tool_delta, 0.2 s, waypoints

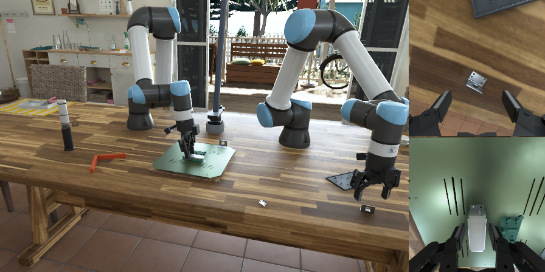R -58 529 1160, 13 99 -4, 31 0 95, 44. L 530 516 813, 0 100 0, 99 0 13, 85. Camera 1338, 0 37 93, 100 -1 0

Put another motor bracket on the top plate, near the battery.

R500501474501500500500 L500500500
